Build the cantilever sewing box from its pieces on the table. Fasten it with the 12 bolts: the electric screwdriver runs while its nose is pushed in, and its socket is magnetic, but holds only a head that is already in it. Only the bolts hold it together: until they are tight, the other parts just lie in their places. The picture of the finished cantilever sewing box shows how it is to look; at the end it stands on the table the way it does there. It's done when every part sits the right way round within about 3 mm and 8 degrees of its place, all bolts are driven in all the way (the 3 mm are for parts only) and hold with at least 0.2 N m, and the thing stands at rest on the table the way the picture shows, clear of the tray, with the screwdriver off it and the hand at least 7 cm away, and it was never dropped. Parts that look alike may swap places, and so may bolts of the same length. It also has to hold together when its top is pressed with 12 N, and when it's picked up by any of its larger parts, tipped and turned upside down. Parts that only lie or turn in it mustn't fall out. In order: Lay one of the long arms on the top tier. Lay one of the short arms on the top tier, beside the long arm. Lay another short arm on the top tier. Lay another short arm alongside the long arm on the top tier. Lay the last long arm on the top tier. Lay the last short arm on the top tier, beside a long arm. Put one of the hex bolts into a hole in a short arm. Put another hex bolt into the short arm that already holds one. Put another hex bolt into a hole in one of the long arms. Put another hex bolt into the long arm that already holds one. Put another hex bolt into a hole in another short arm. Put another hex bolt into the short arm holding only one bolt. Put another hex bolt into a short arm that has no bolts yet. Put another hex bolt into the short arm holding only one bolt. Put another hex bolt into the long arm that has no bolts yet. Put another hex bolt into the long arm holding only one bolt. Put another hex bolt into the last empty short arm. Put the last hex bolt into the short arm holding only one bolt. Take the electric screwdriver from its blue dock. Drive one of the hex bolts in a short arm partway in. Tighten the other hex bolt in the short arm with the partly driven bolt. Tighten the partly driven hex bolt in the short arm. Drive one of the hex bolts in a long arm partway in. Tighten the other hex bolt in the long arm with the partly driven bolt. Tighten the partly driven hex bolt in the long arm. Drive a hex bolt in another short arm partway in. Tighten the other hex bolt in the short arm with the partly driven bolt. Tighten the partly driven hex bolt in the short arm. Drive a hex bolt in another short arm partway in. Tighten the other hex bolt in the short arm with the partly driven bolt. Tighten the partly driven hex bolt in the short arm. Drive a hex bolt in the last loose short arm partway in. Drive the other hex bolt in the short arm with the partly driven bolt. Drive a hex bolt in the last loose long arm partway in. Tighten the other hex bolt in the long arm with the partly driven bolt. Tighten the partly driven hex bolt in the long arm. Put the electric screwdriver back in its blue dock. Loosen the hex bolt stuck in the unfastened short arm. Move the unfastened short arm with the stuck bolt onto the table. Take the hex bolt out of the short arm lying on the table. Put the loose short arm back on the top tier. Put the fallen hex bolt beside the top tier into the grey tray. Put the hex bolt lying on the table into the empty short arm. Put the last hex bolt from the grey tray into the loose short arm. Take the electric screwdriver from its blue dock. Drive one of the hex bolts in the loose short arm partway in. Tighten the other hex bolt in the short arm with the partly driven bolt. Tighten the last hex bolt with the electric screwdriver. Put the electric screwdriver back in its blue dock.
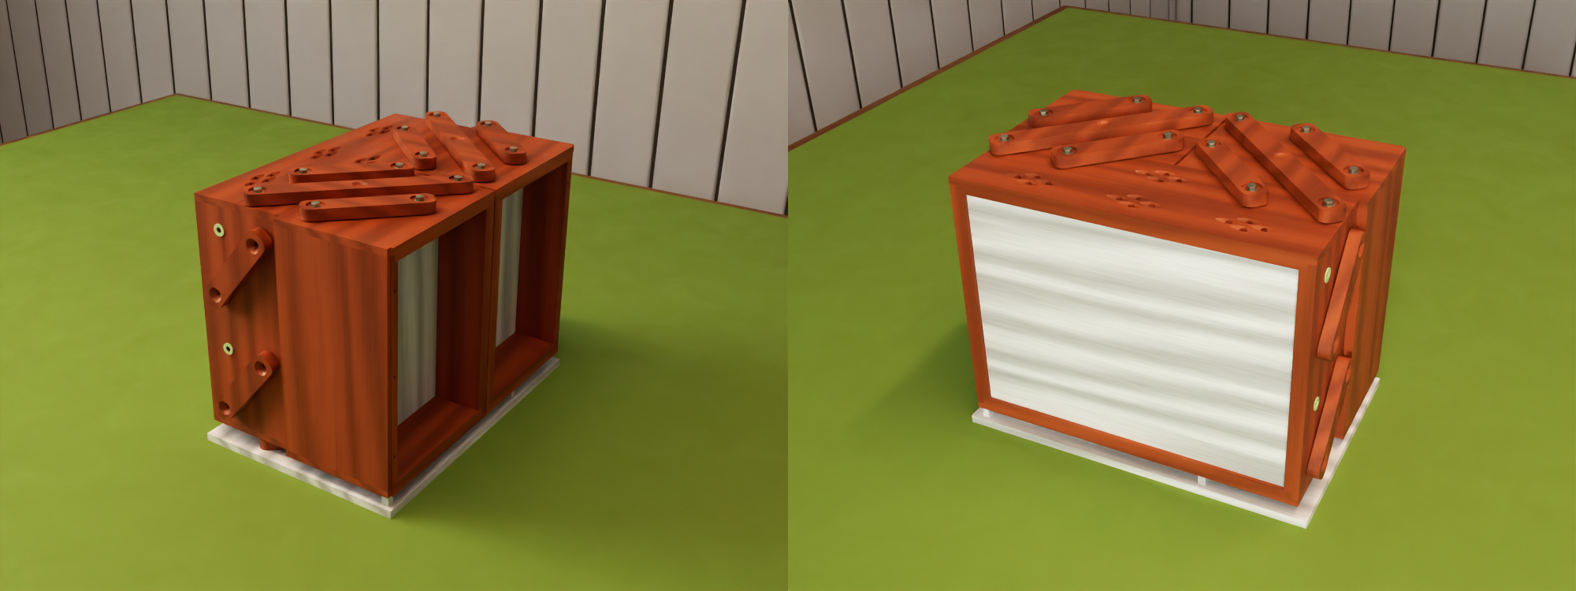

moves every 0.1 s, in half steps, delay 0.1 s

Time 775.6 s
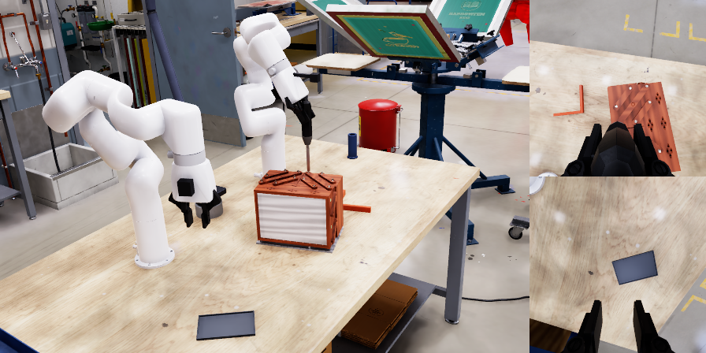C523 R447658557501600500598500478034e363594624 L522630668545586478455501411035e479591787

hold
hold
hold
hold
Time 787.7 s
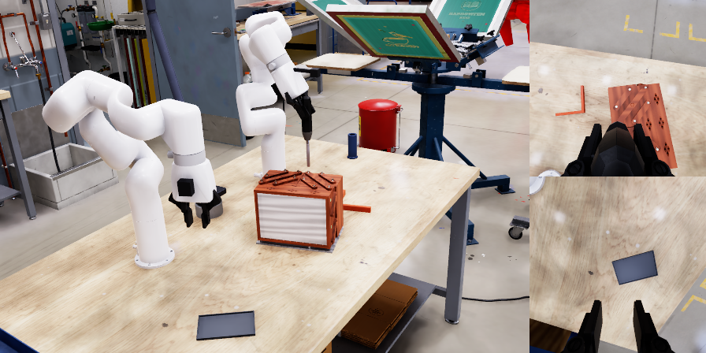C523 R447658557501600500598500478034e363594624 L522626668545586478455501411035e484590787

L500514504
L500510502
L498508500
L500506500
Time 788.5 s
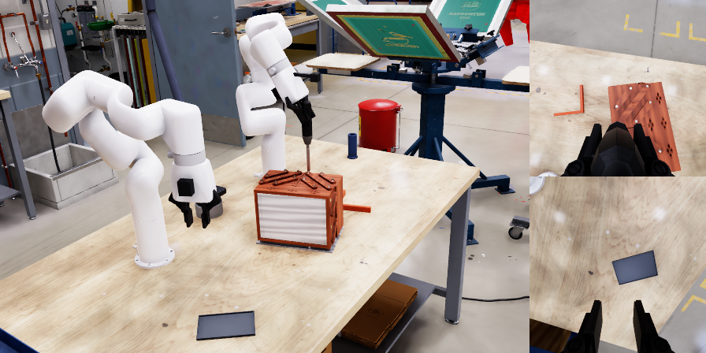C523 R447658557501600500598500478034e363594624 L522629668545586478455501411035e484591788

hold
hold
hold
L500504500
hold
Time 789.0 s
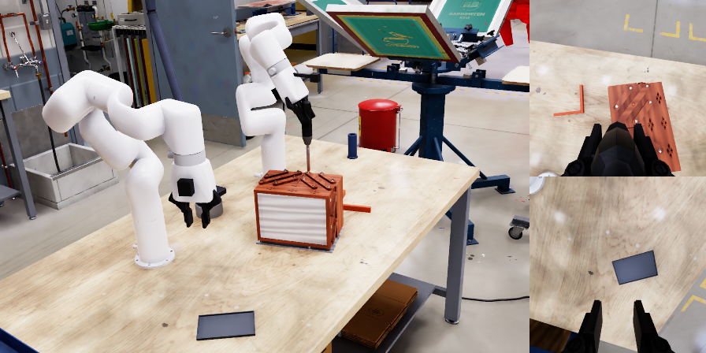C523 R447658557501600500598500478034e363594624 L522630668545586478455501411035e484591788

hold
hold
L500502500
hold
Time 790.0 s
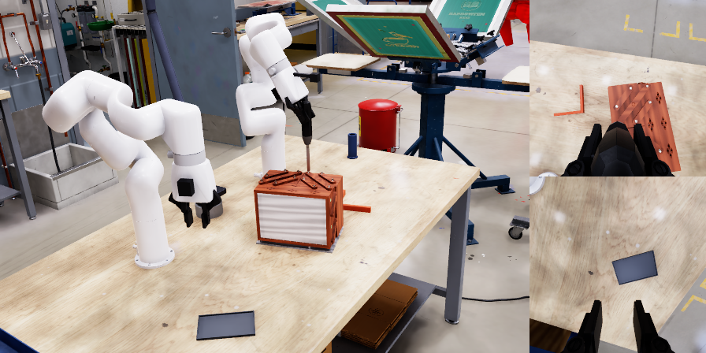C523 R447658557501600500598500478034e363594624 L522630668546586478455501411035e484591788

hold
Le510500501
hold
hold
hold
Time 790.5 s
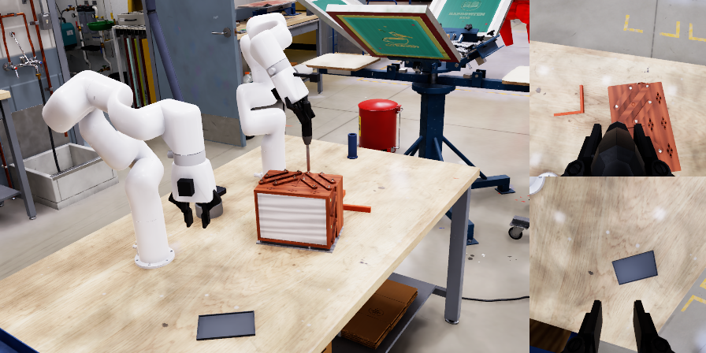C523 R447658557501600500598500478034e363594624 L522630668546586478455501411035e485591788

hold
hold
hold
L502500500
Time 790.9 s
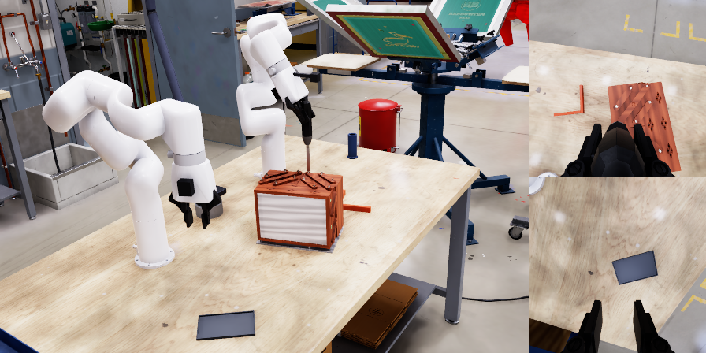C523 R447658557501600500598500478034e363594624 L522630668546586478455501411035e485590788

hold
hold
hold
hold
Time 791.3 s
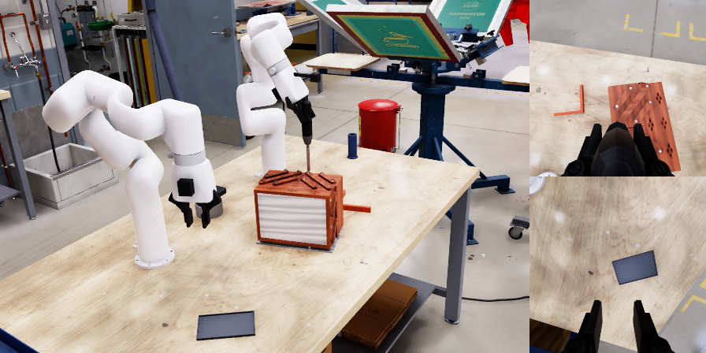C523 R447658557501600500598500478034e363594624 L522629668545586478455501411035e485590788

hold
hold
hold
L498502500
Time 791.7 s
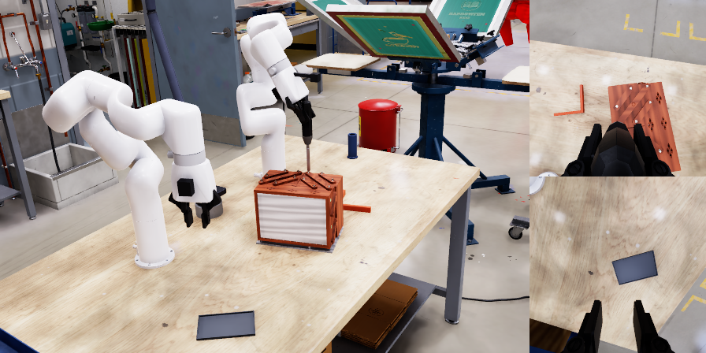C523 R447658557501600500598500478034e363594624 L522629668545586478455501411035e485590788

hold
hold
L498500498
hold
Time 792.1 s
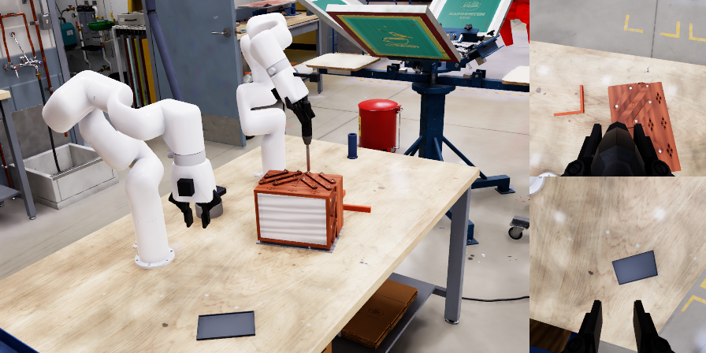C523 R447658557501600500598500478034e363594624 L522629668546586478455501411035e485590788

L498502498
L498500498
hold
hold
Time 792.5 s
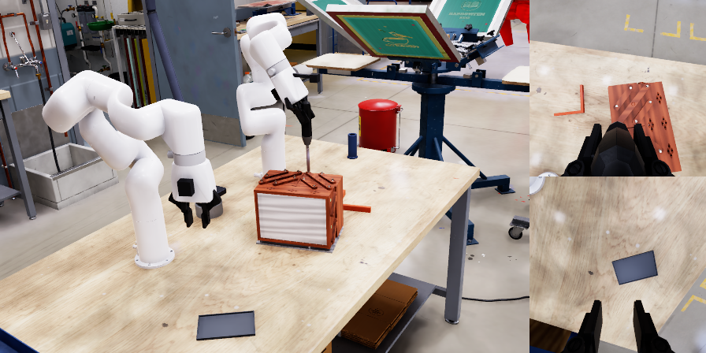C523 R447658557501600500598500478034e363594624 L521630668546586478455502411035e485590788

L498500498
hold
L498502498
hold
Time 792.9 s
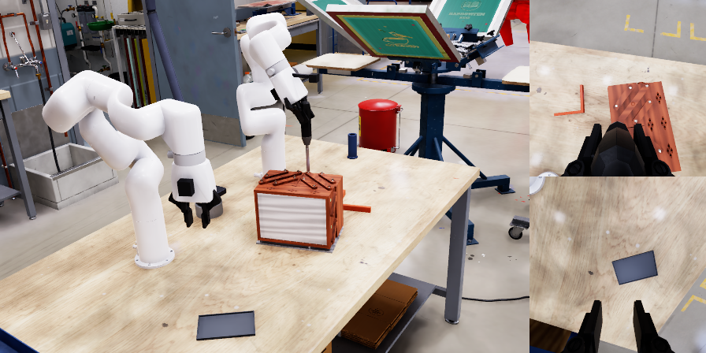C523 R447658557501600500598500478034e363594624 L521630668546586479455502411035e485590787

hold
hold
L500502500
hold
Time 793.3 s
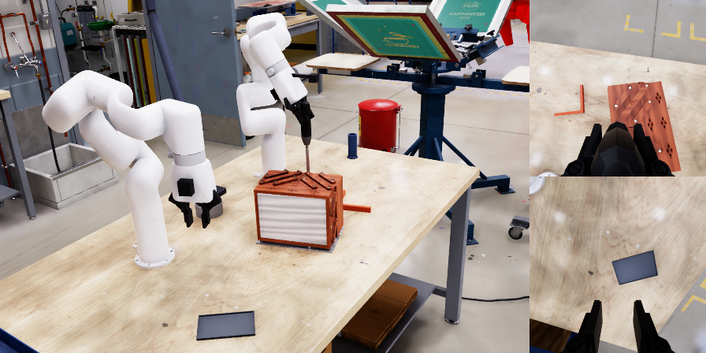C523 R447658557501600500598500478034e363594624 L521630668546586479455502411035e485590787

hold
hold
L500502500
hold
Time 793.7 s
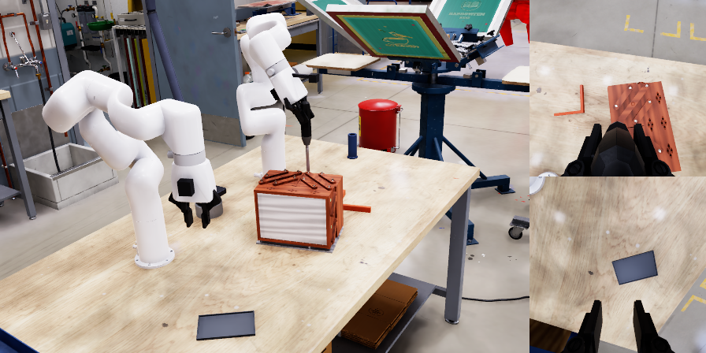C523 R447658557501600500598500478034e363594624 L521630668546586478455502411035e485590787

hold
hold
hold
hold
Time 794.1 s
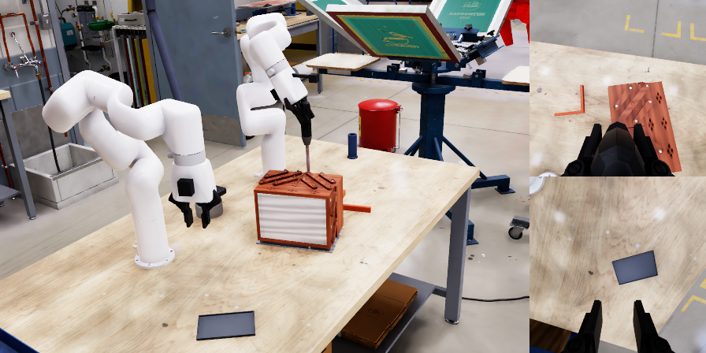C523 R447658557501600500598500478034e363594624 L521630668546586479455502411035e485590787

hold
hold
L500500500
hold
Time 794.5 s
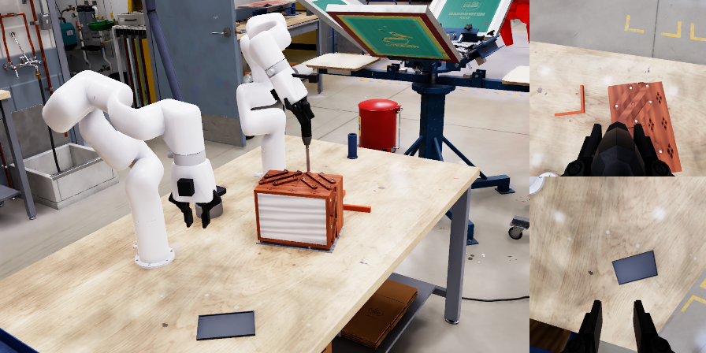C523 R447658557501600500598500478034e363594624 L521630668546586479455502411035e485590787

hold
hold
hold
hold
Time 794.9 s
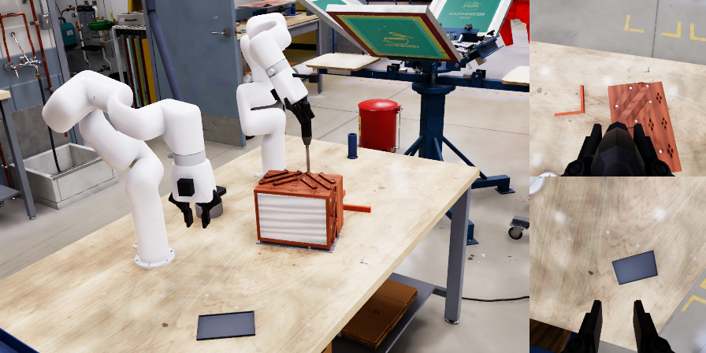C523 R447658557501600500598500478034e363594624 L521630668546586479455502411035e485590787

hold
hold
hold
hold
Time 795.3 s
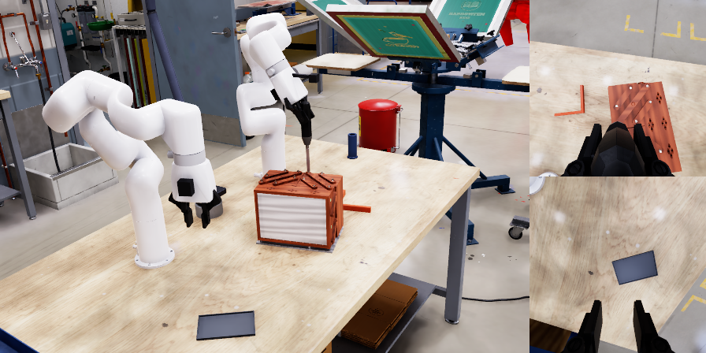C523 R447658557501600500598500478034e363594624 L521630668546586479455502411035e485590787

hold
hold
hold
hold
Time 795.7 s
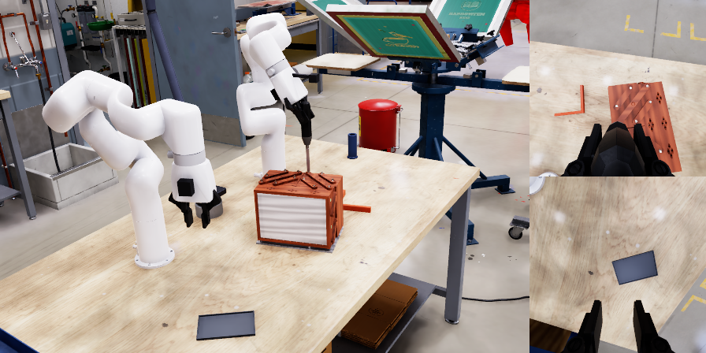C523 R447658557501600500598500478034e363594624 L521630668546586479455502411035e485590787

L500498500
L502494502
L504486502
L502476502
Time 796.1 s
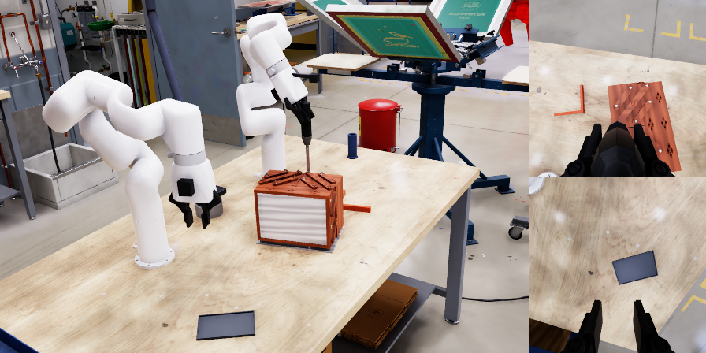C523 R447658557501600500598500478034e363594624 L521630668546586478455502411035e485590788

L500468498
L500472496
L501480494
hold
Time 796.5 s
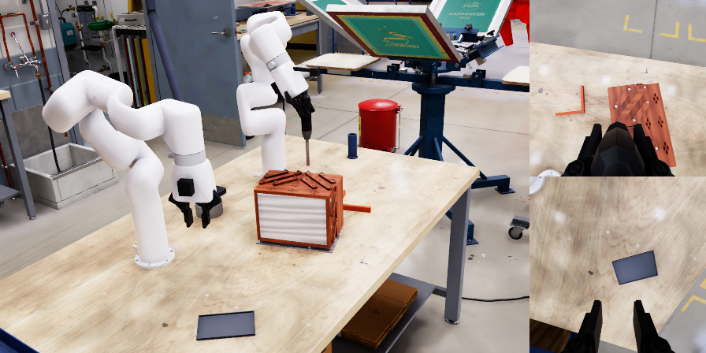C523 R447658557501600500598500478034e363594624 L522625668545586478455501411035e485590787

hold
hold
hold
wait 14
L500500502500492500500
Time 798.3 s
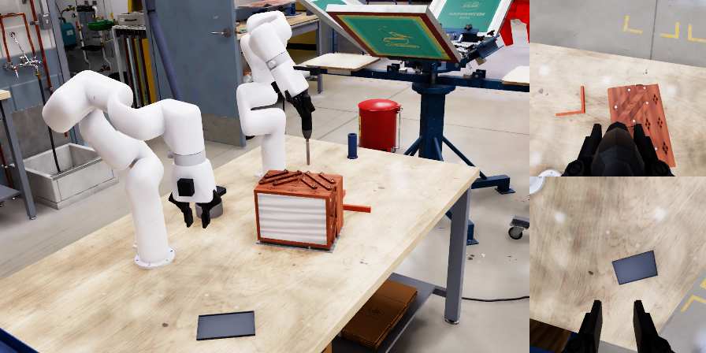C523 R447658557501600500598500478034e363594624 L522624668545586478455501411035e485590786

L500506502500480500500
L498512502500470500500
L498516504500466500500
L498514504500468498500
